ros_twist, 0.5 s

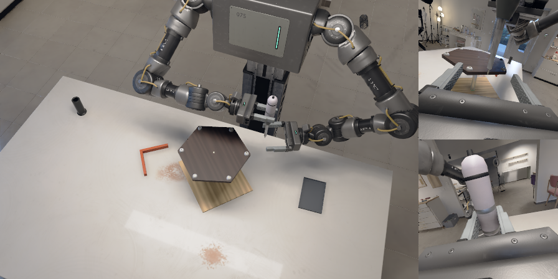R 336 144 382, -9 100 0, 100 9 0, 34. L 332 140 238, 43 -90 1, -90 -43 1, 100. Base. Camera 1138 277 1402, -50 -24 -83, -40 92 -3

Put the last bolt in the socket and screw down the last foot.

right_twist: {linear: {x: 0.011, y: -0.022, z: 0.012}, angular: {x: 0.00, y: 0.00, z: 0.00}}
right_gripper: {position: 0.000}
left_twist: {linear: {x: 0.014, y: 0.003, z: 0.010}, angular: {x: 0.04, y: 0.01, z: -0.03}}
left_gripper: {position: 0.100}
cmd_vel: {linear: {x: 0.000, y: 0.000}, angular: {z: 0.000}}
